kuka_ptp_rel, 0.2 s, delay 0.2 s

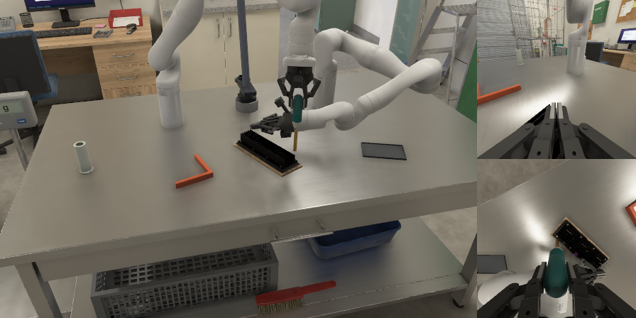R joints 49 38 13 65 -9 78 -59, 480 54 241, 0 1 -100, -39 -92 -1, 31. L joints -28 95 -65 112 0 28 113, 313 -35 81, -41 -89 -21, -91 42 0, 2. Camera 1579 -364 778, -82 17 -54, 21 98 -2

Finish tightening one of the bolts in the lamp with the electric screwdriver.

R: PTP_REL {A1 -0.20, A2 0.57, A3 -0.09, A4 0.81, A5 -0.10, A6 -1.37, A7 0.28}
R: GRIP(0.0)
L: GRIP(6.0)
